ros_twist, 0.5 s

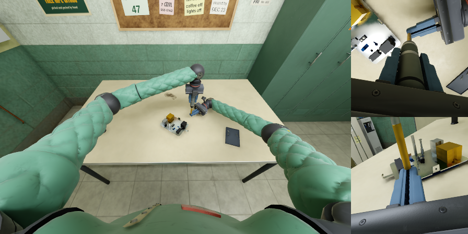R 777 -137 64, -57 82 -5, 82 57 0, 3. L 775 -130 205, 0 0 -100, 0 -100 0, 30. Base. Head -1 47. Camera 146 -4 732, 67 -1 -74, -1 -100 0

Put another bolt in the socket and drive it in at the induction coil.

right_twist: {linear: {x: -0.001, y: 0.000, z: -0.003}, angular: {x: -0.01, y: 0.00, z: 0.00}}
right_gripper: {position: 0.005}
left_twist: {linear: {x: 0.001, y: 0.000, z: 0.006}, angular: {x: 0.00, y: -0.01, z: 0.00}}
left_gripper: {position: 0.000}
cmd_vel: {linear: {x: 0.000, y: 0.000}, angular: {z: 0.000}}
head: {pan: 0.00, tilt: 0.00}
